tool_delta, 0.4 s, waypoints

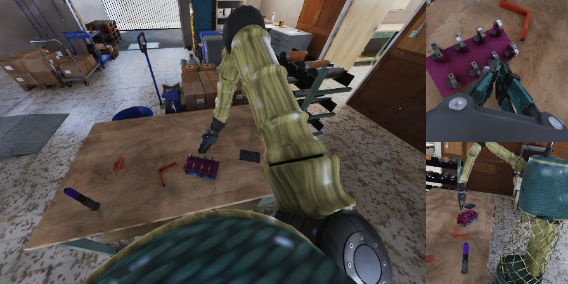R -69 728 603, -47 84 -27, -51 -1 86, 6. Base. Head -27 47. Camera 1617, 0 73 68, 100 0 0

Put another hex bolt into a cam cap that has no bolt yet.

R504499510500500500501
